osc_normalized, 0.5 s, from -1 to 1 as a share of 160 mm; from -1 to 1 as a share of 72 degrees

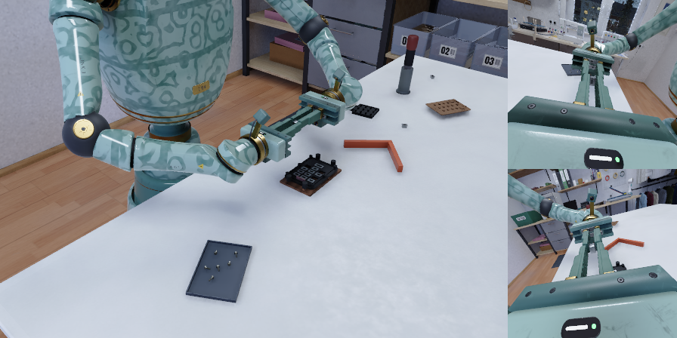R 430 26 910, 0 100 0, 100 0 0, 18. L 430 52 912, 0 -100 0, -100 0 0, 11. Base. Camera 1016 -773 1446, -55 62 -55, 75 66 0

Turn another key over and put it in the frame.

[-0.038, -0.111, -0.050, -0.023, -0.002, 0.000, 0.67, 0.003, 0.026, 0.001, 0.002, 0.003, 0.000, 0.87, 0.000, 0.000, 0.000]
